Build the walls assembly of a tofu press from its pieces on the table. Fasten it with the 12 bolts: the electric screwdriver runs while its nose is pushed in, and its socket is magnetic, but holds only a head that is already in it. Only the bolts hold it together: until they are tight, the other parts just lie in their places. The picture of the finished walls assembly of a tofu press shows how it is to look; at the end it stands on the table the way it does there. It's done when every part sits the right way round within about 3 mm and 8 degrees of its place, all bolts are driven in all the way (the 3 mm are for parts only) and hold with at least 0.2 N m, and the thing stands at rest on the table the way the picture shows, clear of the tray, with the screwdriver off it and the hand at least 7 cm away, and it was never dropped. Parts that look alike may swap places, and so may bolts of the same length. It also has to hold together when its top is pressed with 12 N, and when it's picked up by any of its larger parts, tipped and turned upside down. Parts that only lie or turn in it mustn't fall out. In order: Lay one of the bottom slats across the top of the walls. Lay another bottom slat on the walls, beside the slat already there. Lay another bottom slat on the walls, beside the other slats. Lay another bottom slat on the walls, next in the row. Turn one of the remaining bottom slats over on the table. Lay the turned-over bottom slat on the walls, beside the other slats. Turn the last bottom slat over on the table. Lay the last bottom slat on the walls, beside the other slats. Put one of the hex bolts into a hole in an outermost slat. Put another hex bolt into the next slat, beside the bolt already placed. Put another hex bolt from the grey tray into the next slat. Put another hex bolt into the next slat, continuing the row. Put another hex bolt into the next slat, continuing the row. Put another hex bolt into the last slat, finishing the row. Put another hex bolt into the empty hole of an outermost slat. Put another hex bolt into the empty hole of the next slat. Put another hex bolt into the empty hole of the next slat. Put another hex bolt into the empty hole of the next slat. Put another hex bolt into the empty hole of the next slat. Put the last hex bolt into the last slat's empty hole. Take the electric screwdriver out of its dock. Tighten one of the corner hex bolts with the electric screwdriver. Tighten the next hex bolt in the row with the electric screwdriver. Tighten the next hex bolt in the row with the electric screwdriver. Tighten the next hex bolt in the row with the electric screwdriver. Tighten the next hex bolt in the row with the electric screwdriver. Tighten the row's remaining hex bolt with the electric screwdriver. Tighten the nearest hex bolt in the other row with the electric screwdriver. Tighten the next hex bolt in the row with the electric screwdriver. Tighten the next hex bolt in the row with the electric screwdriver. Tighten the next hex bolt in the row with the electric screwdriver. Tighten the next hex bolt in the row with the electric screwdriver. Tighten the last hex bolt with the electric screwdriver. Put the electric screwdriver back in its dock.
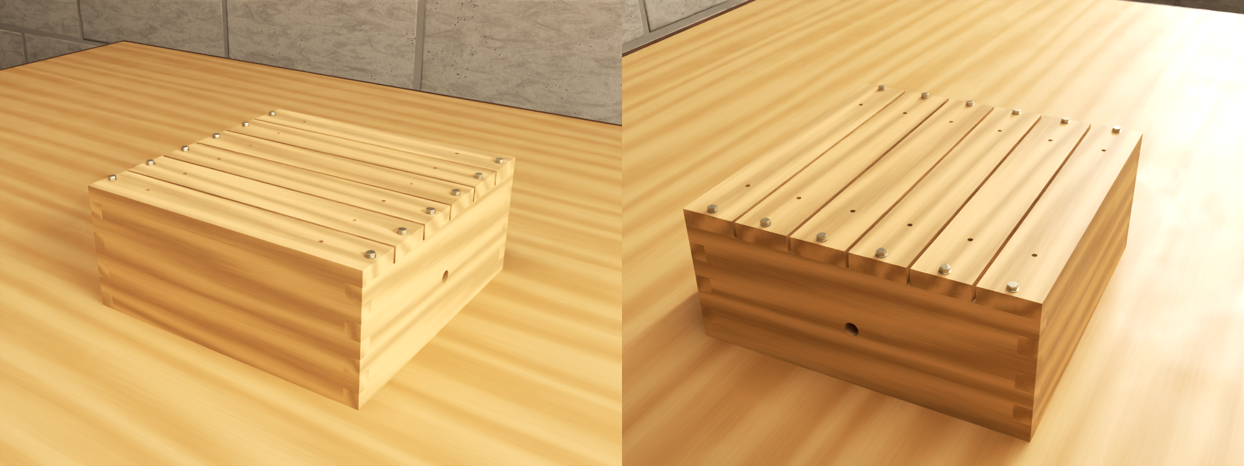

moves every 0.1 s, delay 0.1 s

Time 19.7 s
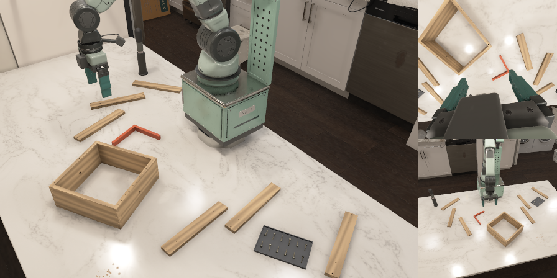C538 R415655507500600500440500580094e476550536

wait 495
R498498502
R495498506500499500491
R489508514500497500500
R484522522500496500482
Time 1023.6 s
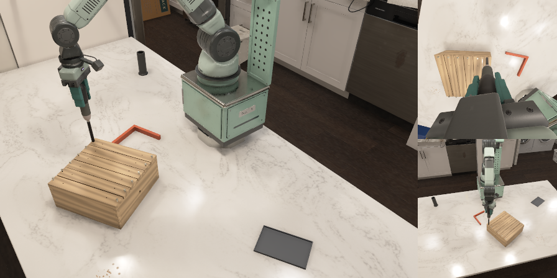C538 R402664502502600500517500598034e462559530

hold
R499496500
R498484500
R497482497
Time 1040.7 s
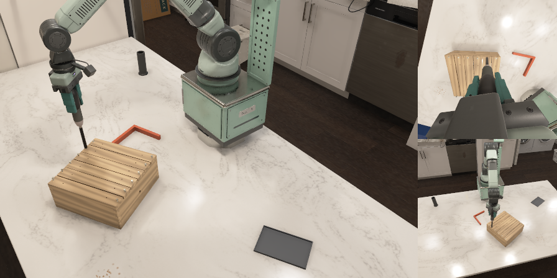C538 R398663493502600500517500598034e459562525

hold
R500504500
hold
hold
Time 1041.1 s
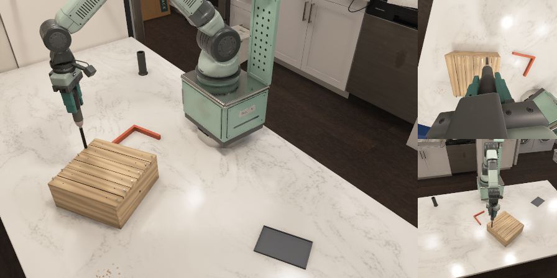C538 R398663493501600500517500598034e459562525

hold
R501505500
hold
hold
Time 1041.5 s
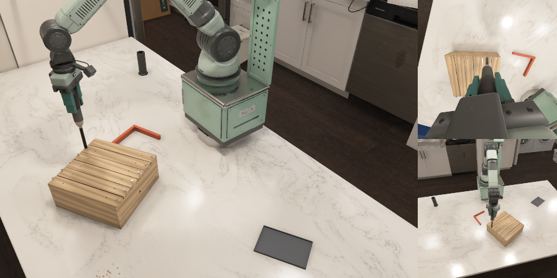C538 R398663493501600500517500598034e459562525

R500504500
hold
hold
R500505500
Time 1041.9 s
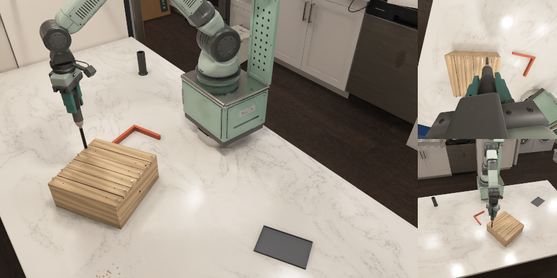C538 R398663493501600500517500598034e459562525

hold
hold
hold
hold
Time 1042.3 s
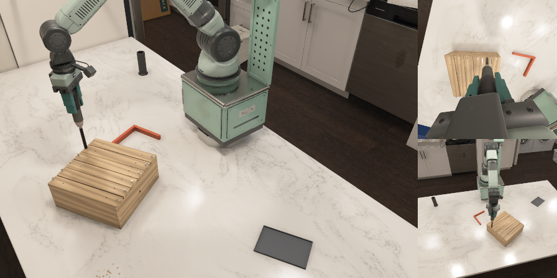C538 R398663493502600500517500598034e459562525

hold
hold
hold
R501505500
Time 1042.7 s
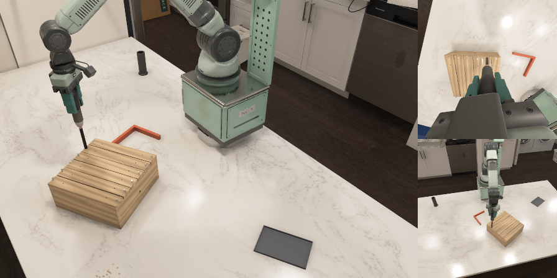C538 R398664493502600500517500598034e459562525

hold
hold
R500504500
hold
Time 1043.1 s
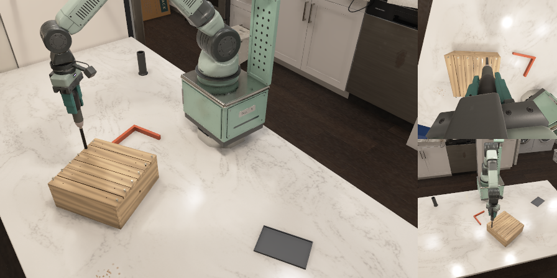C538 R398664493501600500517500598034e459562525

hold
R500505500
hold
hold
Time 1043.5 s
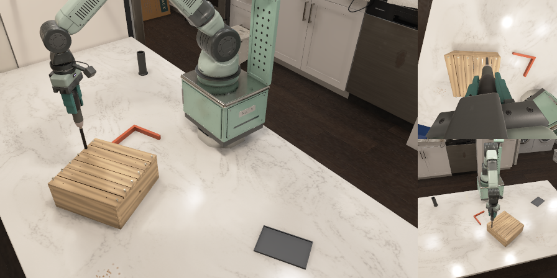C538 R398664493502600500517500598034e459562525

hold
hold
hold
Re508502483
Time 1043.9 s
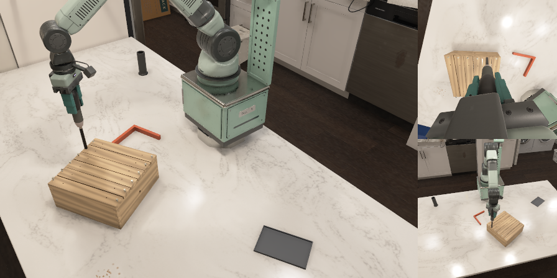C538 R398664493502600500517500598034e459562525

hold
hold
hold
hold
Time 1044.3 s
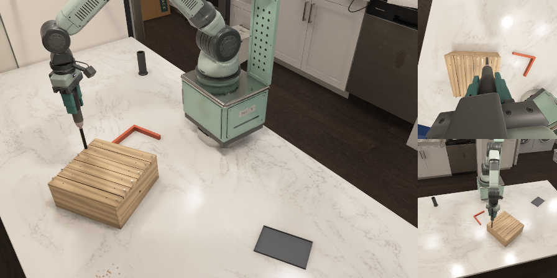C538 R398664493502600500518500598034e461563521

hold
hold
R500500500
R500487501
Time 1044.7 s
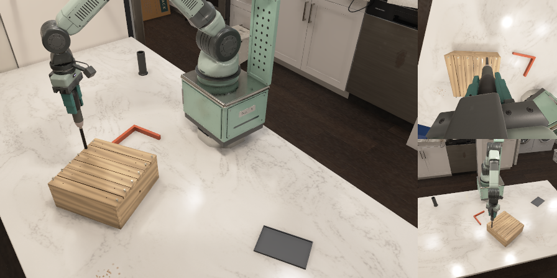C538 R398664493502600500518500598034e461563521

R499480499
R497482493
R495491486
R493497481
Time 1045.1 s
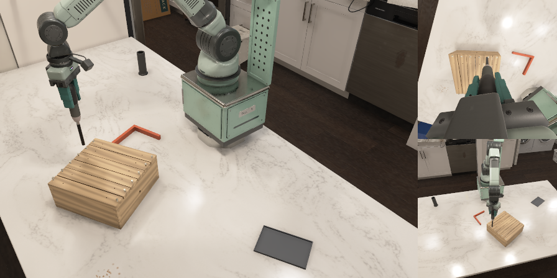C538 R397657490501600500518500598034e462562521

R493500480
R495503485
R497503492
R499502497
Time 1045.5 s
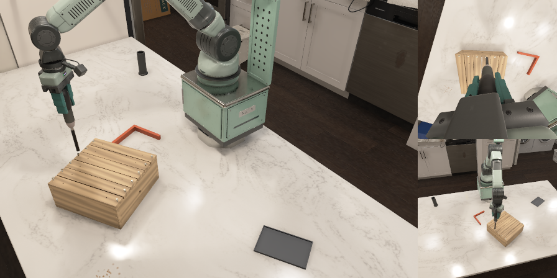C538 R394658484501600500517500598034e460565518

R500500499
hold
hold
hold
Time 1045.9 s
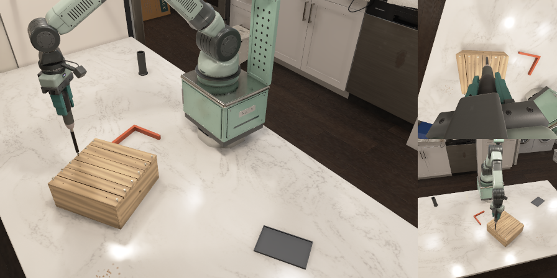C538 R394659484501600499518500598034e460565517

hold
hold
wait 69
R500500500
R500502500
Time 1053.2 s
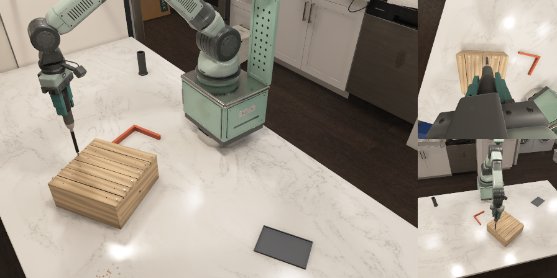C538 R394659484501600499518500598034e460565517

R500504500
R500505500
R500506500
R500505500
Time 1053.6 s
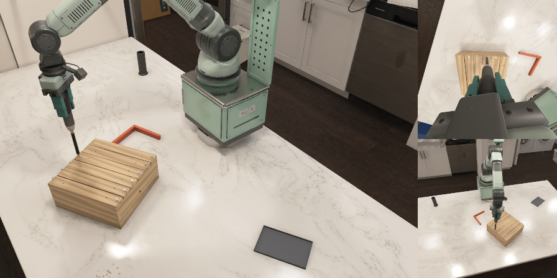C538 R394660484501600499517500598034e459566517

R500506500
hold
hold
hold
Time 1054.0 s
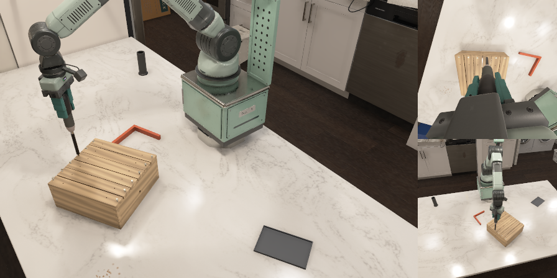C538 R394661484501600500518500598034e459566516

R501504500
R501505500
R500505500
R500505500
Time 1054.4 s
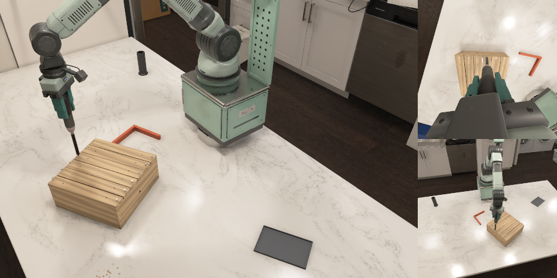C538 R394662484501600500517500598034e459566516

R500506500
hold
hold
hold
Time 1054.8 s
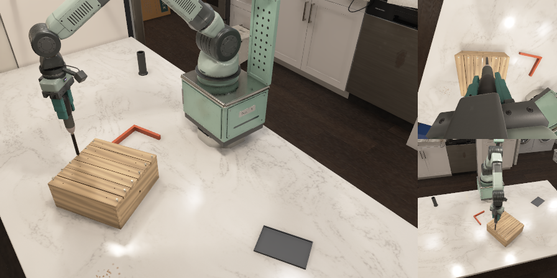C538 R394662484501600500517500598034e458566516

R500505500
hold
hold
hold
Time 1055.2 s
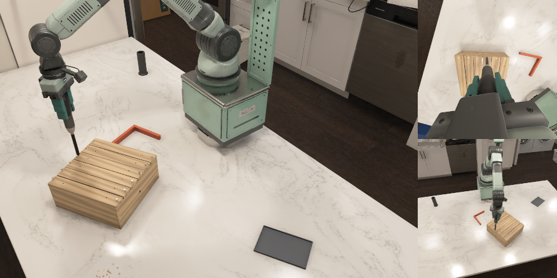C538 R394662484502600500517500598034e458567516

R500505500
hold
hold
hold
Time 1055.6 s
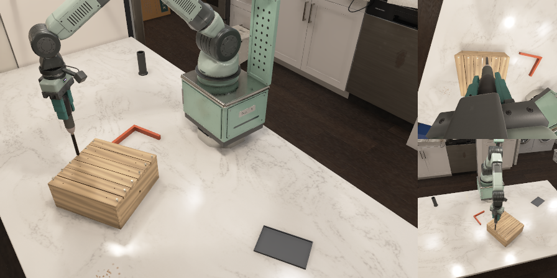C538 R394662484502600500517500598034e458567516

R500505500
hold
hold
R501505500
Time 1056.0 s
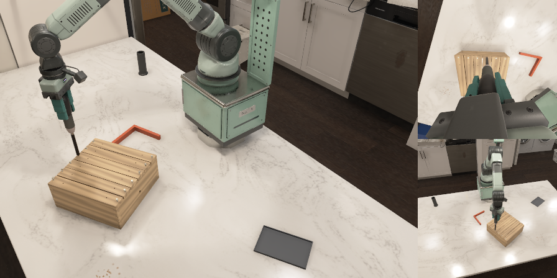C538 R394663484502600500517500598034e458567516

hold
hold
R500505500
hold
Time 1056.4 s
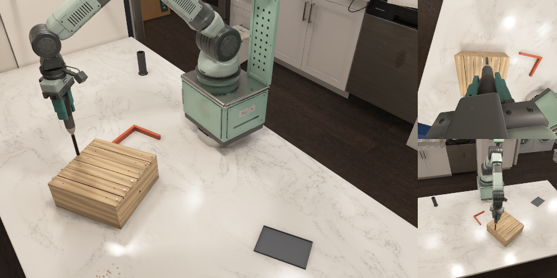C538 R394663484501600500517500598034e458567516

hold
hold
hold
R500505500
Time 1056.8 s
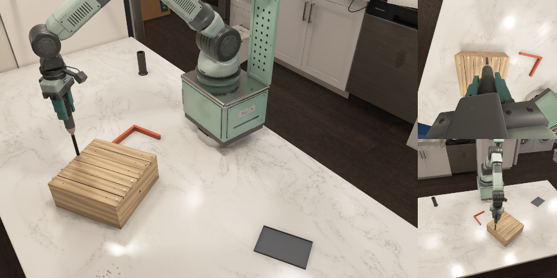C538 R394663484501600500517500598034e458567516

hold
hold
hold
R500505500
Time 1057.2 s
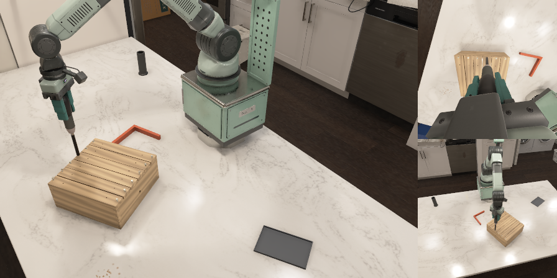C538 R394663484502600500517500598034e458567516

hold
hold
hold
hold
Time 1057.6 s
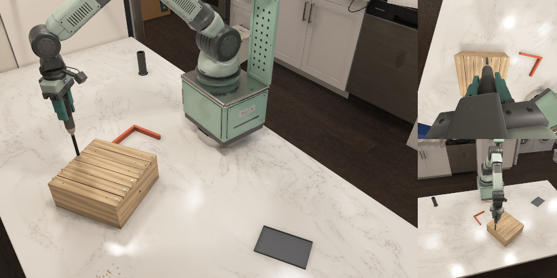C538 R394663484502600500517500598034e458567516

R500505500
hold
hold
hold
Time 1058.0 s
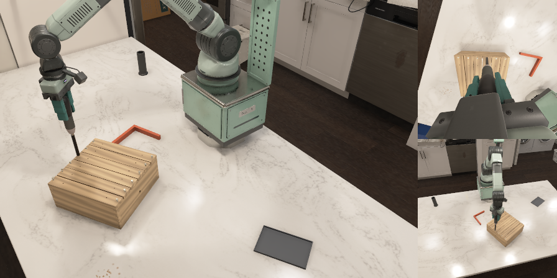C538 R394663484502600500517500598034e458567516

hold
hold
R501505500
hold
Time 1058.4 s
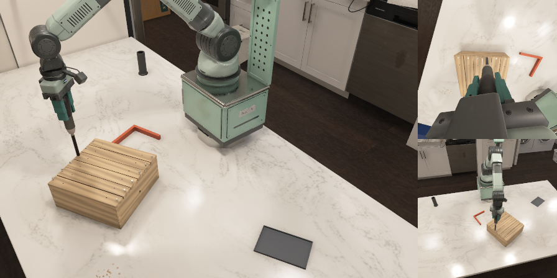C538 R394663484502600500517500598034e458567516

hold
hold
hold
R500505500
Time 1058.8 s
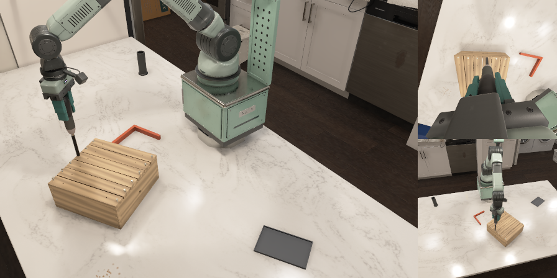C538 R394663484501600500517500598034e458567516

hold
hold
hold
hold
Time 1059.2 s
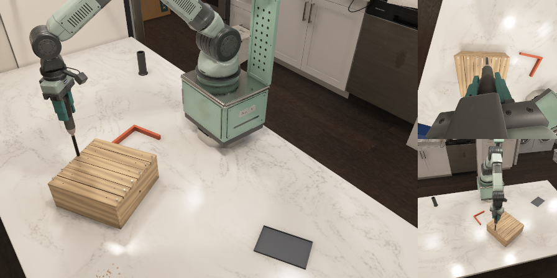C538 R394664484501600500517500598034e458567516

hold
R500505500
hold
hold
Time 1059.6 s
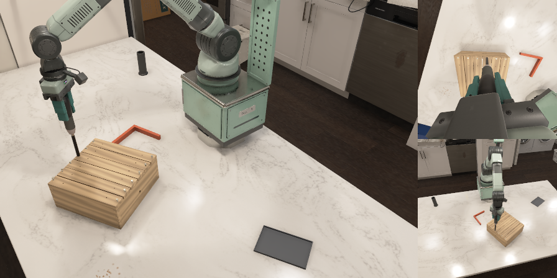C538 R394664484501600500516500599034e458567516

hold
hold
hold
hold
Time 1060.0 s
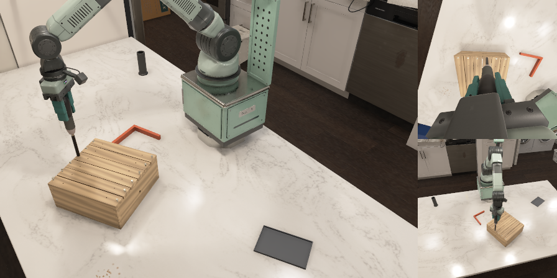C538 R394664484501600500517500598034e458567516

hold
hold
hold
hold
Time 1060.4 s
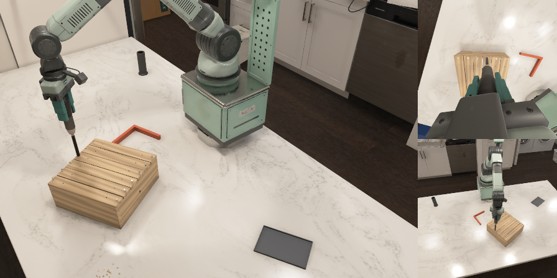C538 R394664484501600500517500598034e458567516

hold
hold
hold
hold
hold
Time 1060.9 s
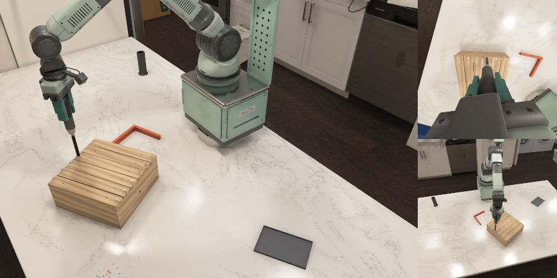C538 R394664484501600500517500598034e458567516

hold
R501503500
R501493499
R502483497
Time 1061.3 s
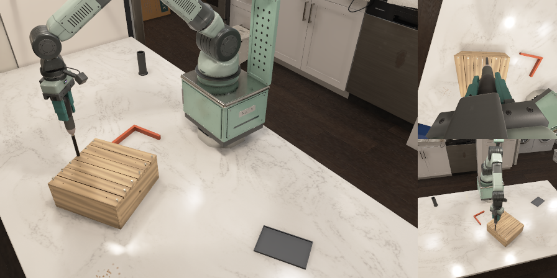C538 R394662484501600500517500598034e459566516

R500484493
R496489489
R492496483
R490498479
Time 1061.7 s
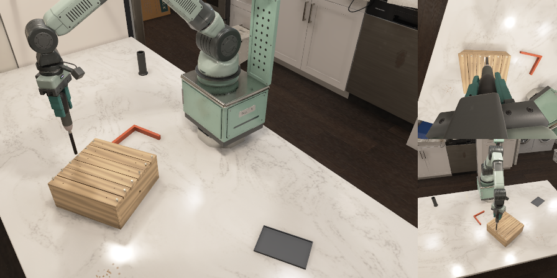C538 R393658480501600500518500598034e459566516

R492501484
R495503490
R498502495
hold
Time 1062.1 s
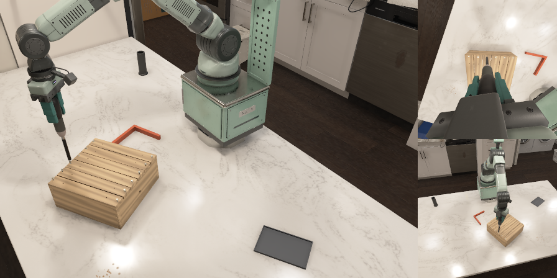C538 R390659474501600500517500598034e456571512

hold
hold
hold
hold
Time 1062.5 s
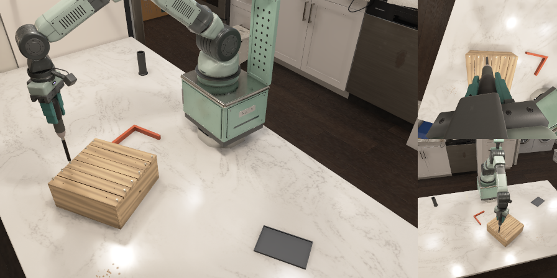C538 R390659474501600499517500598034e456571512

hold
hold
hold
hold
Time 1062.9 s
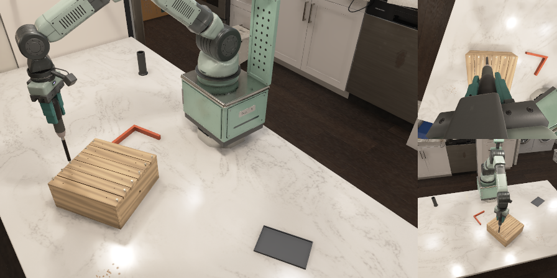C538 R390659474501600499517500598034e456571512

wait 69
R499501501
R499502502
R500504501
R500505500
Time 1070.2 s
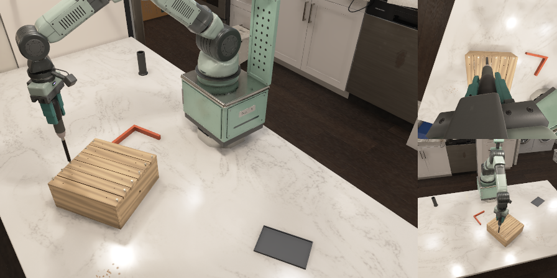C538 R390660475501600499518500598034e456571512

R500506500
R500505500
R500506500
hold
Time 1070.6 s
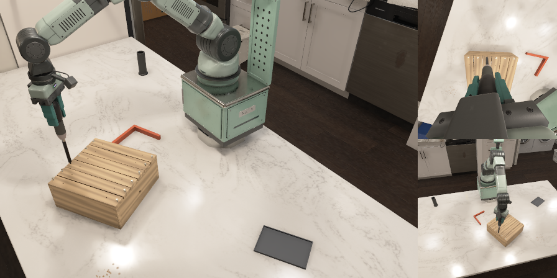C538 R390662475501600500518500598034e455572511

hold
R500504500
R500505500
R500506500
